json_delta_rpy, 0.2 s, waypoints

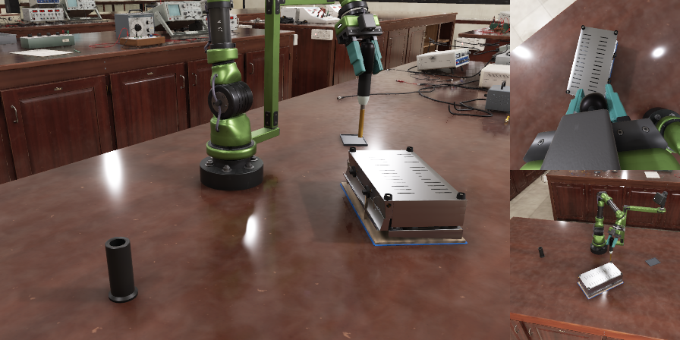R 302 141 307, 46 -25 -85, -46 -89 1, 39. Camera 789 -906 479, -58 74 -35, 79 62 0

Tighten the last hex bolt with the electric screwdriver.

{"arm": {"position": {"x": -14.0, "y": 18.3, "z": -6.9}, "rotation": {"roll": 0.4, "pitch": 0.3, "yaw": -2.5}, "grip": 0.31}}
